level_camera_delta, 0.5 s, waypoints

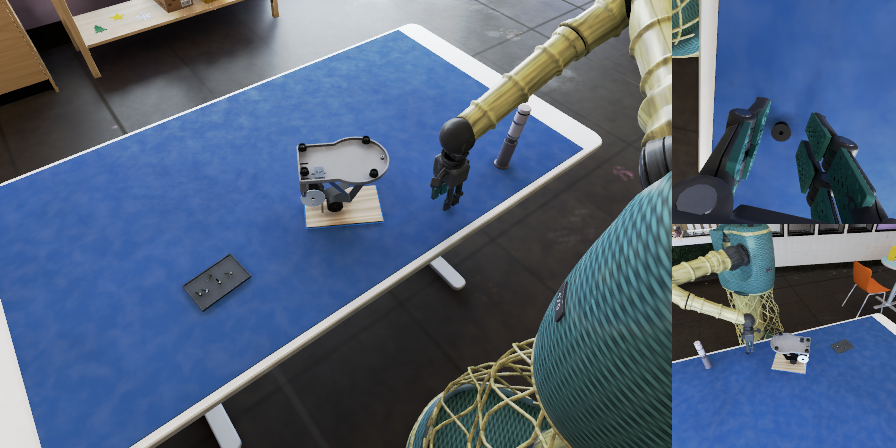R 312 923 814, 8 100 4, -53 1 85, 38. Base. Camera 981, 0 79 61, 100 0 0

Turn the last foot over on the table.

R499533502500500501500 B500500500
